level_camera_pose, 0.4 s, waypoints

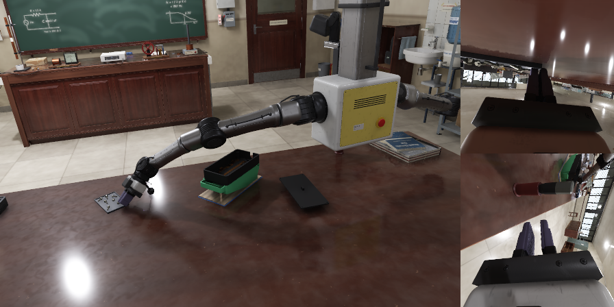R 662 596 1785, -73 50 -47, -42 -87 -27, 15. L -492 753 1252, -59 66 -47, 63 0 -78, 3. Base. Camera 779, -2 41 91, 100 6 0
R666649696427550453458413473015 L377688563441566453563500422003 B500500500

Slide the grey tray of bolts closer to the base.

L382689550434566465546499411000
